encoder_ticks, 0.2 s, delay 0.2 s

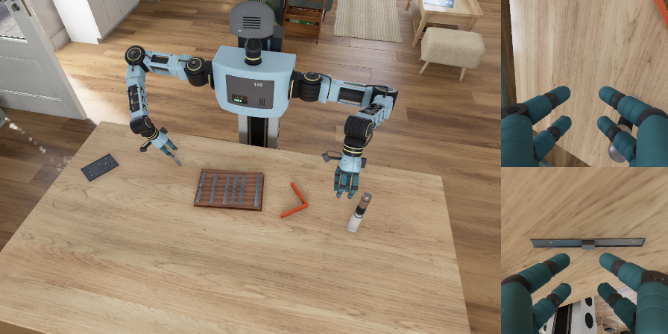R joints 71 101 -97 125 99 -79 148, 237 -358 64, -32 25 -91, -62 -79 0, 30, tips 18 -23 131, 19 23 131, -19 22 131, -19 -23 131. L joints 92 89 -74 115 85 -81 34, 479 403 286, 46 0 -89, -88 -14 -46, 28, tips 19 22 131, 19 -22 131, -19 -22 131, -19 22 131. Torso joints 656. Base. Camera 1152 244 1166, -62 -15 -77, -22 97 -1
2858,3198,943,3470,3180,1152,3730,30,18,-23,131,19,23,131,-19,22,131,-19,-23,131,3098,3058,1201,3354,3016,1123,2437,28,19,22,131,19,-22,131,-19,-22,131,-19,22,131,656,0,0,2048

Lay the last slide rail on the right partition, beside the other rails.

2849,3200,933,3476,3170,1168,3730,30,18,-23,131,19,23,131,-19,22,132,-19,-23,132,3098,3059,1201,3354,3016,1123,2437,29,19,22,131,19,-23,131,-19,-22,131,-19,22,132,656,0,0,2048
